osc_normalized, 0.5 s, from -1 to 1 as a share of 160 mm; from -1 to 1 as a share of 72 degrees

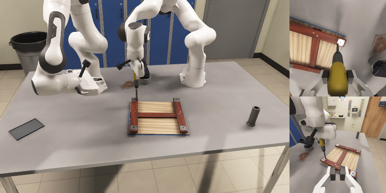R 471 -291 1050, -33 93 -14, 94 33 0, 8. L 288 -97 975, -1 2 -100, -98 -18 0, 34. Camera 1417 -241 1576, -82 14 -55, 16 99 2

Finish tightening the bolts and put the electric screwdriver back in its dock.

[0.000, 0.000, 0.000, 0.000, 0.000, 0.000, 0.77, 0.000, 0.000, 0.000, 0.000, 0.000, 0.000, 0.99]
